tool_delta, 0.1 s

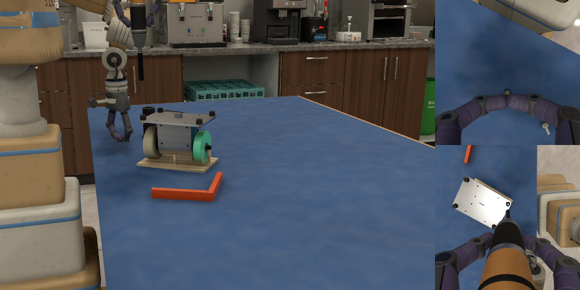R -186 22 1144, 1 100 0, -99 1 -16, 30, tips 0 -23 146, 0 23 146. L -280 359 1297, 0 100 0, -68 0 73, 0, tips 0 7 130, 0 -7 131. Base. Camera 1139, 0 27 96, 100 0 0

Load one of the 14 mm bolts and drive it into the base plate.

R500500499500500500485t500525489i500465483 L500500483t500495496i500511493
